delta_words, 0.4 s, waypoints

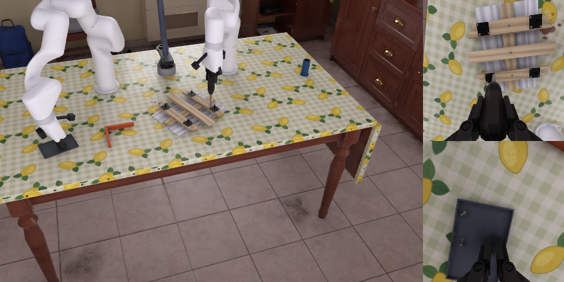R -609 1164 1327, 15 98 15, 71 0 -70, 8. L 27 995 1605, -3 100 -3, -59 1 81, 31. Camera 1961, 2 65 76, 100 -3 0

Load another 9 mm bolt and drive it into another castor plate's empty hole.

R down 6 tipaway 0 open 1 L down 2 tipaway 0 close 31
